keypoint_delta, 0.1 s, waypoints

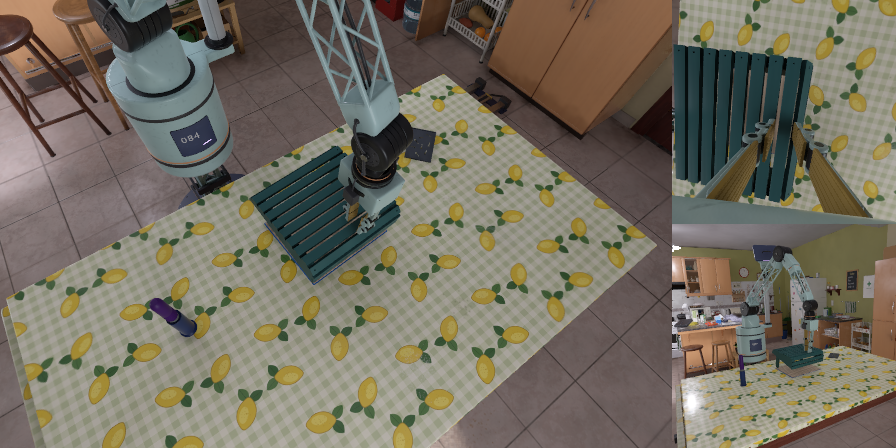R 60 847 498, -7 99 9, 62 12 -78, 35. Base. Camera 1050, 0 87 50, 100 0 0

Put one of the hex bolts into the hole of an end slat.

R506486507498499499499499499 B500500500
